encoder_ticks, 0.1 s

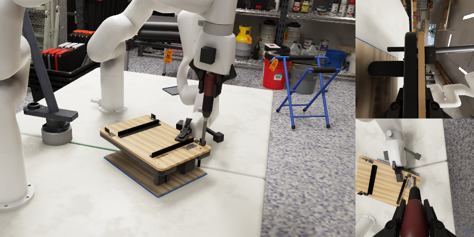R joints 21 12 8 92 4 76 -49, 525 -60 289, -5 8 -100, 97 -22 -7, 34. L joints 8 40 7 122 94 83 -72, 448 -19 83, -14 -99 -2, -1 -1 100, 24. Camera 670 -1010 610, -22 89 -40, 96 26 5
2285,2183,2137,3100,2095,2914,1487,34,2142,2504,2123,3432,3114,2995,1223,24

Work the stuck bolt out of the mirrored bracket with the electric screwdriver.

2286,2196,2143,3083,2078,2925,1436,1,2153,2496,2123,3441,3119,2969,1227,0
